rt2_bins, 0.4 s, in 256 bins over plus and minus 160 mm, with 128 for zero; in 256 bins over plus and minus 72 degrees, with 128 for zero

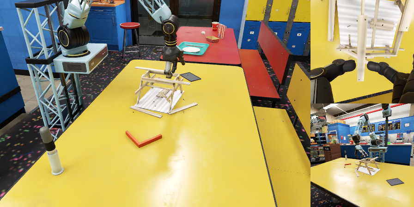R 643 -75 210, 4 15 -99, 24 96 15, 24, tips 0 -27 157, 30 122 159, 0 21 159, -30 121 160. Base. Camera 730 -1325 729, -13 86 -49, 99 14 -1

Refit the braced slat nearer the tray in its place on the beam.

0 128 131 121 120 129 129 209 128 128 128 128 128 128 128 128 128 128 128 128 128 128 128
